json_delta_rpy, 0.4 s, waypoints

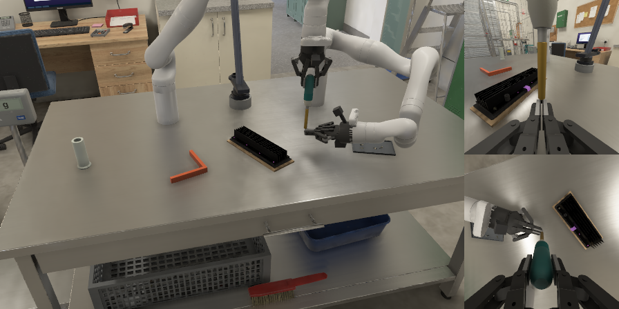R 417 144 267, 0 0 -100, -26 -97 0, 31. L 431 163 74, -57 -80 -18, -82 58 0, 2. Camera 1579 -364 778, -82 17 -54, 21 98 -2

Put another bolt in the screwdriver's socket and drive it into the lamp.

{"right": {"position": {"x": 0.1, "y": 0.0, "z": -0.6}, "rotation": {"roll": 0.1, "pitch": 0.0, "yaw": 0.0}, "grip": 0.00}, "left": {"position": {"x": 0.1, "y": 0.0, "z": 1.0}, "grip": 0.22}}
